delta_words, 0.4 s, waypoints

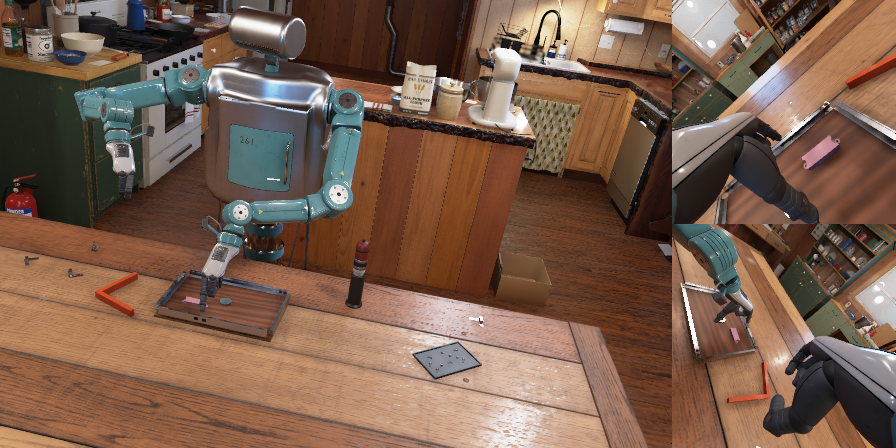R -472 668 1399, -1 100 0, 35 0 -94, 21, tips 16 21 107, 17 72 107, 6 43 74. L -219 859 1261, -5 100 0, 18 1 98, 72, tips 15 12 123, 15 -105 124, 6 -44 74. Base. Camera 911, 5 44 90, 99 -12 0

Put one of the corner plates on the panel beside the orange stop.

R near 1 tipaway 0 open 1t500500499m500501499 L right 50 up 30 tipaway 1 ccw 9 close 28t500479502i500518502m500500499 B500500500
